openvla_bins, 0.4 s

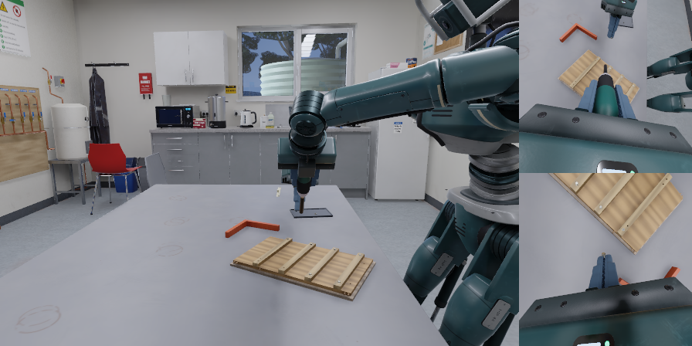R 124 106 1051, -5 98 -21, -91 -13 -39, 2. L 98 15 744, 6 55 83, 100 0 -8, 30. Base. Camera 404, -1 -98 -19

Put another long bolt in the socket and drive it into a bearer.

118 128 56 95 153 124 0 128 128 128 128 128 128 0 128 128 128
